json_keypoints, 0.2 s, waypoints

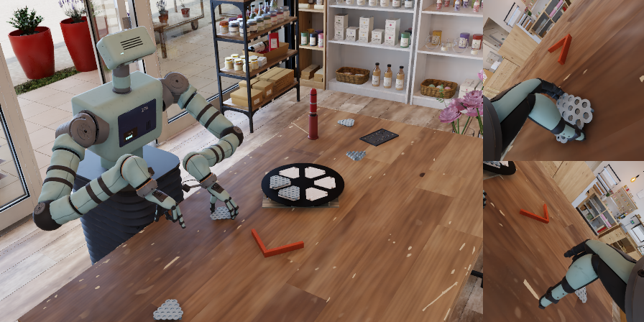R 501 -262 144, 0 0 -100, 99 17 0, 59, tips 13 -11 103, 13 86 105, 5 37 62. L 487 1 11, 2 1 -100, -99 -15 -2, 70, tips 13 4 105, 18 -79 106, 4 -78 105. Base. Camera 1438 -1087 1007, -54 69 -48, 81 59 -7
{"right": {"points": [501.0, -261.6, 264.2, 462.0, -268.4, 144.1, 540.2, -254.9, 144.2], "thumb": [12.8, -10.7, 103.2], "index": [13.1, 85.6, 105.0], "middle": [5.4, 36.8, 62.1]}, "left": {"points": [484.5, -0.3, 131.1, 442.2, -5.9, 10.3, 531.0, 7.2, 12.0], "thumb": [12.8, 3.8, 104.6], "index": [18.0, -79.3, 105.6], "middle": [3.5, -78.0, 104.9]}, "base": [0.0, 0.0, 0.000]}

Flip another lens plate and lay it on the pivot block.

{"right": {"points": [501.0, -261.7, 264.3, 461.9, -268.5, 144.2, 540.4, -254.9, 144.3], "thumb": [12.8, -10.6, 102.9], "index": [13.4, 89.4, 103.7], "middle": [5.4, 36.5, 61.7]}, "left": {"points": [483.7, -0.1, 127.6, 449.3, -4.6, 6.9, 522.7, 6.4, 8.4], "thumb": [13.0, -4.4, 105.3], "index": [18.0, -76.3, 105.6], "middle": [3.6, -78.5, 105.1]}}
